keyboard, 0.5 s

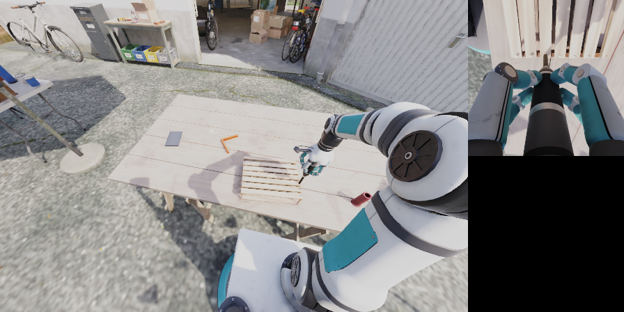R 352 602 409, -2 100 -1, 86 2 50, 28, tips 0 -22 145, 22 -7 145, 13 19 145, -13 17 144, -20 -7 145. Base. Head 13 51. Camera 1577, 0 78 63, 100 0 0

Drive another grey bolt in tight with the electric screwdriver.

> r2 s10 i4 x14 index -1 0 -1
